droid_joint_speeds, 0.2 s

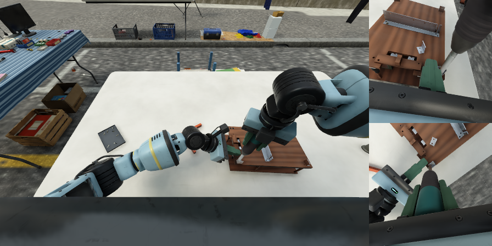R joints 105 55 -83 131 -90 94 -76, 367 -218 234, 0 0 -100, -48 -88 0, 33. L joints 61 4 -69 86 73 -43 143, 396 -213 111, -5 -88 -47, -100 5 1, 0. Torso joints 458. Base. Camera 157 0 608, 62 0 -78, 0 -100 0

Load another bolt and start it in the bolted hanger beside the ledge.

[-0.01, 0.01, 0.02, 0.01, -0.01, 0.01, -0.60, 1.00, -0.01, -0.08, -0.01, -0.09, -0.02, 0.02, -0.02, 1.00, 0.000, 0.000, 0.000, 0.00]
